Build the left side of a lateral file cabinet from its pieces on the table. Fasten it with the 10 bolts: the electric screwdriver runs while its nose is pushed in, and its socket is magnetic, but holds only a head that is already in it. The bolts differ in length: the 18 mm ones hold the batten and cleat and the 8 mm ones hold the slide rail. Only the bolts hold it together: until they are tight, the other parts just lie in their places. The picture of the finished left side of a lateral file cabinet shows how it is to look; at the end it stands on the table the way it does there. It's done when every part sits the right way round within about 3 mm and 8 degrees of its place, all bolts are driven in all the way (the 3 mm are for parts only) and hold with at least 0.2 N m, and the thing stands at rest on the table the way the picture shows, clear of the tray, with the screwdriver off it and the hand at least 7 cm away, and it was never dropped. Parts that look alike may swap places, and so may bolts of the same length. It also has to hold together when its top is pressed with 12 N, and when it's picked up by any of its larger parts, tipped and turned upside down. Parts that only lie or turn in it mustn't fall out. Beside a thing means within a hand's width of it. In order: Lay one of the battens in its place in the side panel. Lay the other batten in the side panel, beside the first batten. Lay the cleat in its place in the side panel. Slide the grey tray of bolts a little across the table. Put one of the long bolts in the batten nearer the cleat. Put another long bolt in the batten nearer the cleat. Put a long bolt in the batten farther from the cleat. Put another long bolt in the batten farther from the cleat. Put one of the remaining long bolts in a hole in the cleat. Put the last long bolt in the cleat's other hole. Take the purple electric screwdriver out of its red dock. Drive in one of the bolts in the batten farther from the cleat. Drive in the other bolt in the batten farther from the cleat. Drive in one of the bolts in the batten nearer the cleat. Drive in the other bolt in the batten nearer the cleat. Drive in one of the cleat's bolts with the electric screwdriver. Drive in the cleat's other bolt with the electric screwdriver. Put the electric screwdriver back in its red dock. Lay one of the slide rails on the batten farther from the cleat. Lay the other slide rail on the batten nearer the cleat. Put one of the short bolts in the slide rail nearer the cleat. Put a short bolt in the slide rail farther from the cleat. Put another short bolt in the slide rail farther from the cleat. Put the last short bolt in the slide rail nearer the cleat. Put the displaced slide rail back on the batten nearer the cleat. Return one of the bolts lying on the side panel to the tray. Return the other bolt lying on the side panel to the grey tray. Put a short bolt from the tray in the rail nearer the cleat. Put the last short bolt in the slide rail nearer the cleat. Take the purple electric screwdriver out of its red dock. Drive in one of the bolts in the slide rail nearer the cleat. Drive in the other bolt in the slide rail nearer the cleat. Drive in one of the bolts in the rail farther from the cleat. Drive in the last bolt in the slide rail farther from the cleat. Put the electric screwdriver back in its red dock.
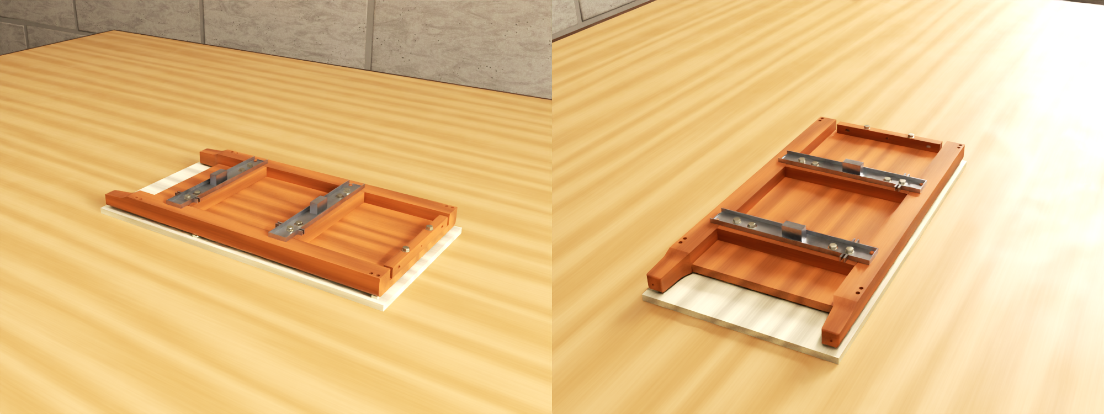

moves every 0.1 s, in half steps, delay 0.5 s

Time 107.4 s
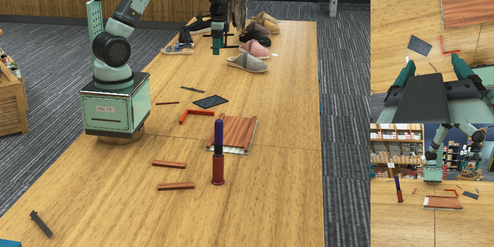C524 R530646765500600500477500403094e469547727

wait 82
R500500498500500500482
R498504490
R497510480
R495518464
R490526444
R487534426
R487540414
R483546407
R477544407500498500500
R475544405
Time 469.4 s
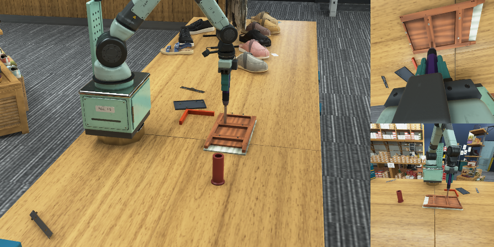C524 R535671717500600500475500403027e482551707

R540512489507500530500
R536512491505500526500
R524510493505500518500
R514506496502500510500
R506500498
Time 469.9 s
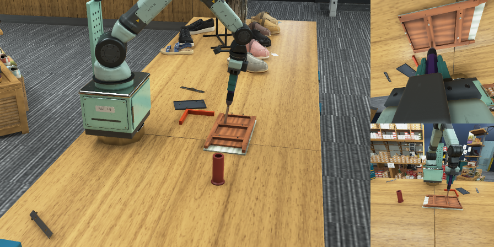C524 R542671715480598506475501403027e494563702

R502496500
R500486500
R498480504498500496500
R505476524498500492500
R514476546498500492500
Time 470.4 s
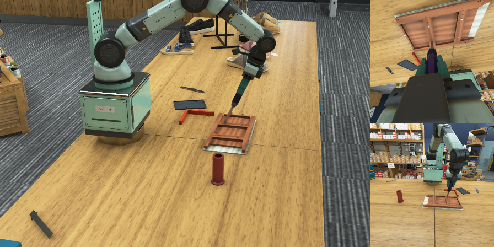C524 R549673713462592510475500403027e503576700

R526482565498500492500
R535490577498500492500
R533494575500500492500
R526496561500500492500
R519502541
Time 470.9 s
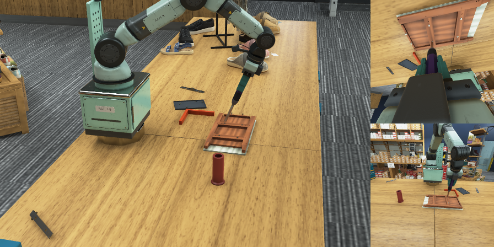C524 R550669717466594509475500403027e501572703

R511504524500500498500
R504504508
hold
R500502500
R500500500
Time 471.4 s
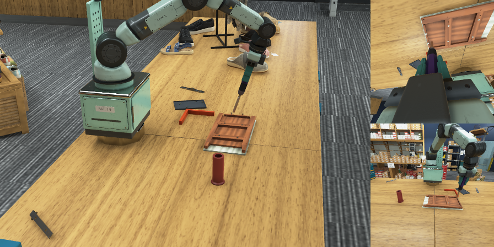C524 R557667735473596507475500403027e502576713

hold
hold
hold
hold
hold
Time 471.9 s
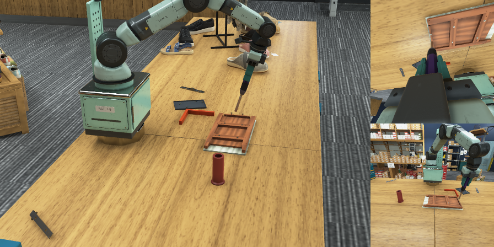C524 R558668737473596507475500403027e503577713

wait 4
R496500500
R492500500
R490500500
R490500502
R488500502
R492502502
hold
R500504500
R500504500
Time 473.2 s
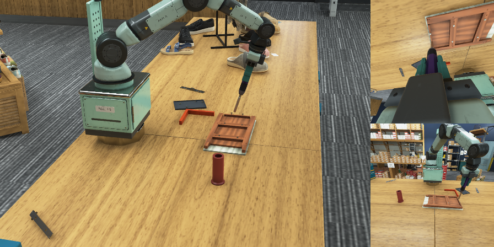C524 R557669737473596507475500403027e502576713

R500504500
R500502500
R500498500
hold
hold
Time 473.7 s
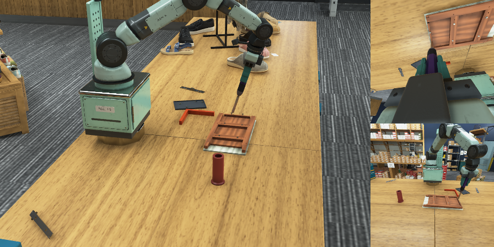C524 R555670737473596507475500403027e502575714

hold
hold
hold
hold
R498498500
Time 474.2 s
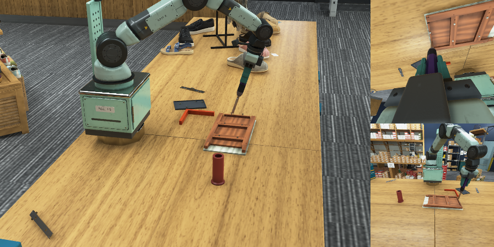C524 R555670737473596507475500403027e502576714

R496500500
R496500500
R494500500
R492500502
hold
R492500502498500498500
R484498503498500492500
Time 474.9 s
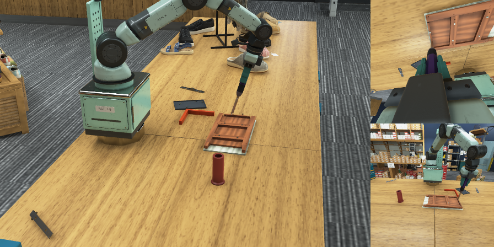C524 R555670737473596508475501403027e501575714

R476496505496500486500
R470496507493500480500
R466498509493500478500
R468500509493500478500
R474500509493500482500
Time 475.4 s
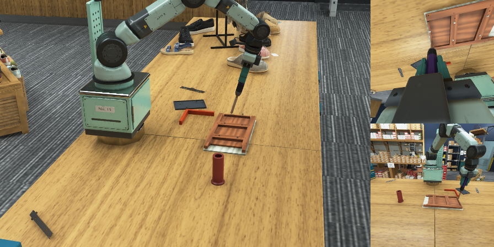C524 R552670738478597507475501403027e499571714

R484500505496500488500
R492502502498500494500
hold
hold
hold
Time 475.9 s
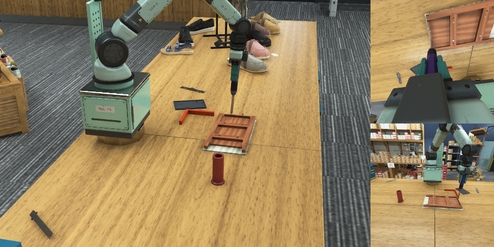C524 R545669740498600501475500403027e487558718

hold
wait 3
R500504500
R500510500
R498514500
hold
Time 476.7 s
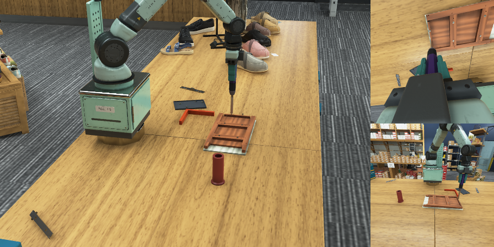C524 R544669740500600500475500403027e486557719

hold
hold
R500508500
hold
hold
hold
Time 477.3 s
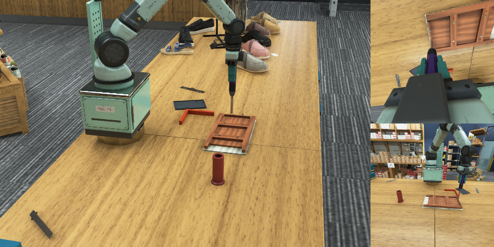C524 R543670740500600500475500403027e486558719

R498510500
hold
hold
hold
hold
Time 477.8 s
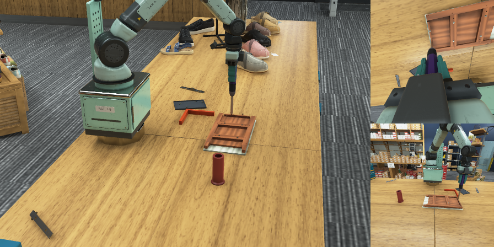C524 R544670740500600500475500403027e486558720

hold
hold
hold
R500510500
hold
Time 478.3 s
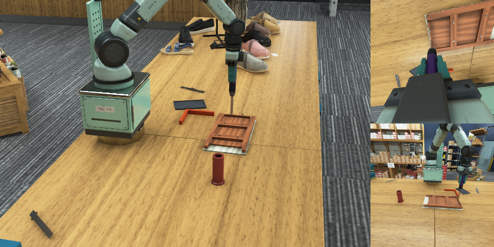C524 R544671740500600500475500403027e486558720

hold
hold
hold
hold
hold
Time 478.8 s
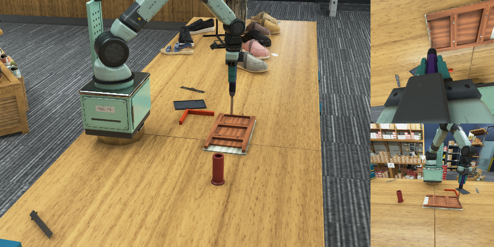C524 R544671740500600500475500403027e486558720

R498510500
hold
hold
hold
hold
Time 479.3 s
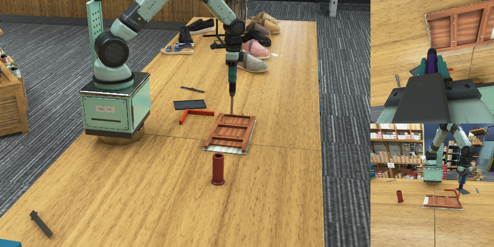C524 R544671740500600500475500403027e486558720

hold
hold
hold
R500510498
hold
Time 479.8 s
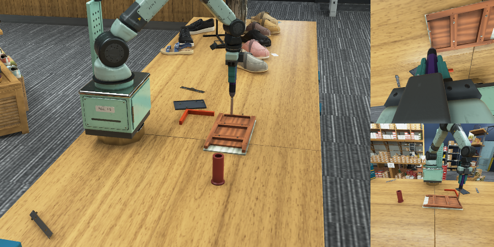C524 R544671740500600500475500403027e486558720

hold
R498508500
hold
hold
R500510500
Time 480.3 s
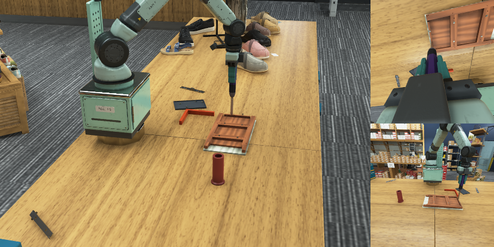C524 R544671740500600500475500403027e487558719

hold
hold
hold
hold
hold
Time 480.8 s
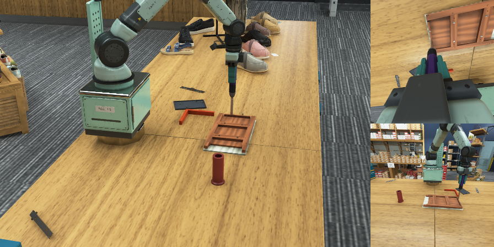C524 R544672740500600500475500403027e487558720

hold
hold
R498510500
hold
hold
